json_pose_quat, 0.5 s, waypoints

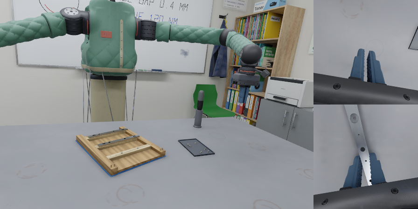R 803 -732 13, 0 0 -100, -91 -42 0, 16. L 759 521 203, 0 0 -100, -6 -100 0, 7. Camera 1452 -152 362, -91 33 -23, 33 94 7
{"right": {"position": [0.803, -0.732, 0.013], "rotation": [0.002, 0.843, -0.539, 0.000], "gripper": 0.016}, "left": {"position": [0.759, 0.521, 0.203], "rotation": [0.000, 0.999, -0.032, -0.002], "gripper": 0.007}}

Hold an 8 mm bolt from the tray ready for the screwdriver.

{"right": {"position": [0.806, -0.678, 0.073], "rotation": [0.002, 0.899, -0.438, -0.001], "gripper": 0.000}, "left": {"position": [0.754, 0.440, 0.152], "rotation": [0.000, 0.998, -0.063, -0.011], "gripper": 0.009}}
